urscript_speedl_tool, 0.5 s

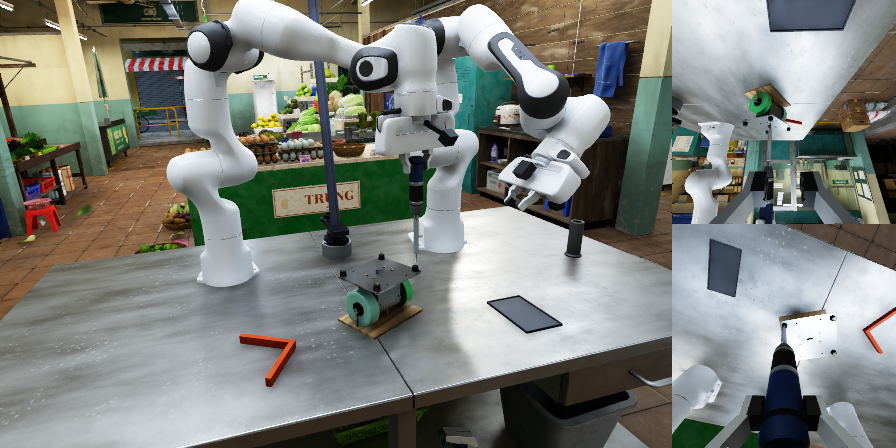R 168 174 925, 2 100 -1, -84 1 -54, 31. L 403 273 943, -67 72 -18, 25 0 -97, 27. Camera 541, -1 31 95, 100 5 0

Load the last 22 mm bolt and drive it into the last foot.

speedl(in_tool([-0.001, 0.000, 0.006, 0.00, 0.00, -0.01]), a=5) # right
rq_move(255) # right
speedl(in_tool([0.000, 0.000, 0.000, 0.00, 0.00, 0.00]), a=5) # left
rq_move(170) # left
